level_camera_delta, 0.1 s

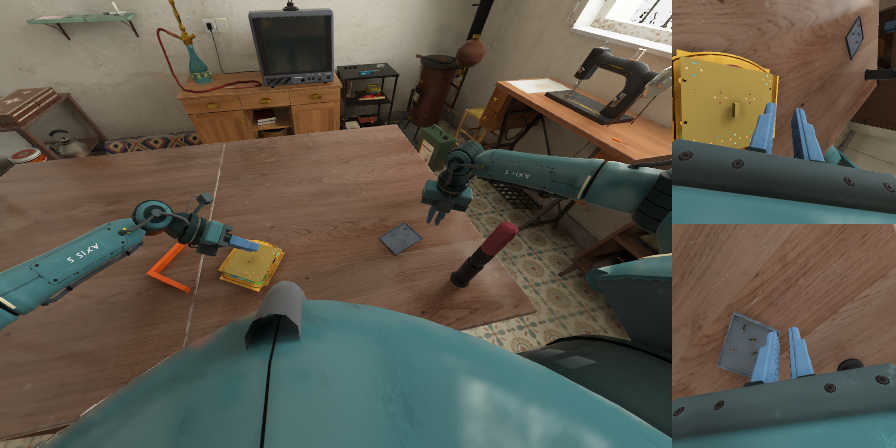R 286 501 427, 1 100 0, 95 -1 -31, 13. L -219 483 319, 69 71 14, 70 -61 -37, 20. Base. Camera 577, 0 77 63, 100 0 0

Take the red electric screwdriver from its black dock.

R500500500 L500500500 B500467500
